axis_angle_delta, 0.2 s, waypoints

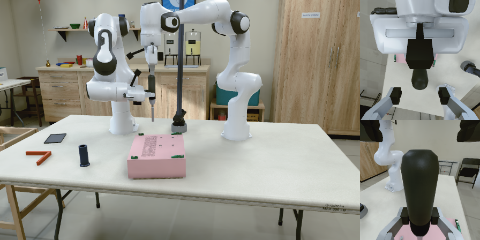R 479 -40 344, -34 94 -9, 94 34 0, 32. L 478 -36 447, 1 -2 -100, -94 -34 0, 60. Camera 1748 316 617, -94 -17 -29, -17 99 -1

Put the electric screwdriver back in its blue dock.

right position: 0.0 0.0 0.1; gripper: 0.1
left position: 0.1 2.0 2.6; rotation: 0.71 0.64 -0.28 0.1
